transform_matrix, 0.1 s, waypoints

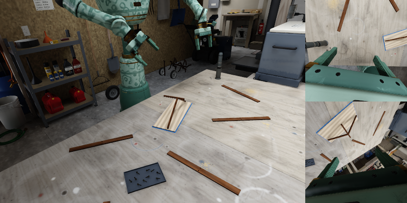R 453 -203 360, 51 46 -73, -14 88 45, 110. L 459 299 311, 23 -4 -97, -17 -98 0, 110. Base. Camera 1132 -825 601, -65 59 -48, 69 72 -6
right matrix: -0.848 -0.144 0.510 0.453 0.127 0.879 0.459 -0.203 -0.514 0.454 -0.727 0.360; gripper: 0.110
left matrix: 0.957 -0.173 0.231 0.459 -0.168 -0.985 -0.042 0.299 0.235 0.001 -0.972 0.311; gripper: 0.110
base: 0.000 0.000 0.000

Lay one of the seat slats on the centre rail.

right matrix: -0.917 -0.150 0.370 0.457 -0.047 0.961 0.272 -0.245 -0.397 0.232 -0.888 0.352
left matrix: 0.957 -0.174 0.231 0.459 -0.169 -0.985 -0.042 0.299 0.235 0.001 -0.972 0.311
